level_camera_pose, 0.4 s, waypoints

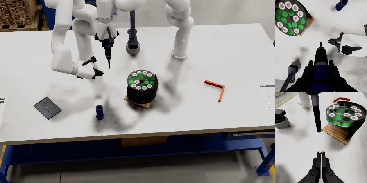R -210 1191 1178, 79 53 29, 31 6 -95, 2. L -146 979 1200, 0 100 0, -94 0 -34, 34. Camera 1337, 1 75 66, 100 -2 0
R448798544579553529531506405002 L464745550500600500406500466034

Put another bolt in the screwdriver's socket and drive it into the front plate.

R456797548581550529534500406000 L464744550500600500406500466000
